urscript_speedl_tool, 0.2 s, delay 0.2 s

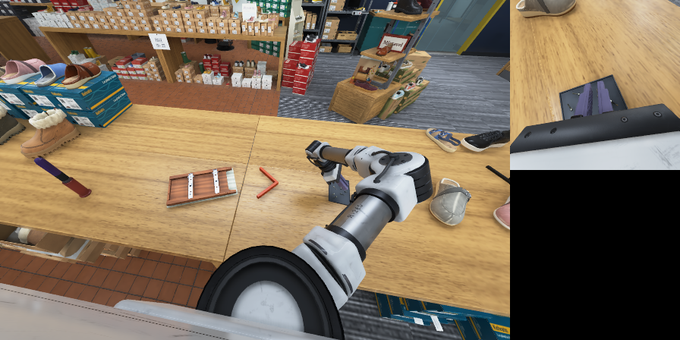R 400 625 434, 68 65 -34, -42 -3 -91, 11. Base. Head 9 50. Camera 696, 0 77 64, 100 0 0

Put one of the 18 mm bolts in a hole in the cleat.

speedl(in_tool([0.000, 0.000, 0.000, 0.00, 0.00, 0.00]), a=5)
rq_move(229)
set_base([0.000, 0.000, 0.00])
set_head([0.00, 0.00])
